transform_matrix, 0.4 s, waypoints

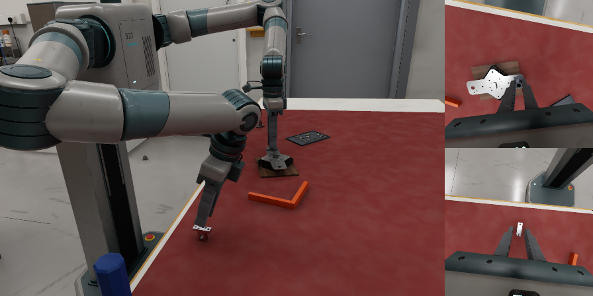R 437 -368 70, -34 2 -94, 6 100 0, 32. L 519 118 58, -1 0 -100, -31 95 0, 18. Base. Camera 672 -957 488, -28 88 -38, 96 27 -6
right matrix: -0.939 0.058 -0.338 0.437 0.053 0.998 0.022 -0.368 0.339 0.003 -0.941 0.070; gripper: 0.032
left matrix: -0.951 -0.308 -0.009 0.519 -0.308 0.951 0.000 0.118 0.008 0.003 -1.000 0.058; gripper: 0.018
base: 0.000 0.000 0.000

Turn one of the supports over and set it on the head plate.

right matrix: -0.865 0.072 -0.497 0.435 0.061 0.997 0.039 -0.367 0.499 0.004 -0.867 0.035
left matrix: -0.951 -0.308 -0.010 0.520 -0.308 0.951 0.001 0.118 0.010 0.004 -1.000 0.058; gripper: 0.000
